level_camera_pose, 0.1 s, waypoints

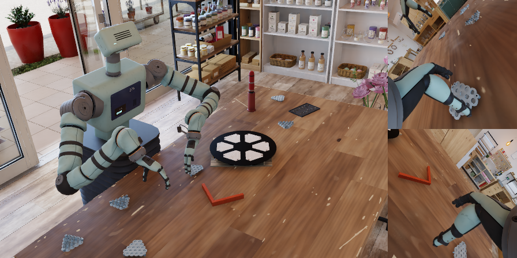R -197 856 1175, 1 100 0, 90 0 -44, 81, tips 12 -10 103, 18 88 105, 3 90 105. L -83 972 1446, 0 100 -2, 21 2 98, 81, tips 13 9 104, 17 -88 105, 3 -87 105. Base. Camera 1007, -3 48 88, 100 7 0
R451714544501600500590500456081t500500500i500500500m500500500 L479743612500600498521502598081t500500500i500500500m500500500 B500500500

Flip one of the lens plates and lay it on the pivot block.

R451714544501600501590499456081i500501499 L481744612500600498525502597081
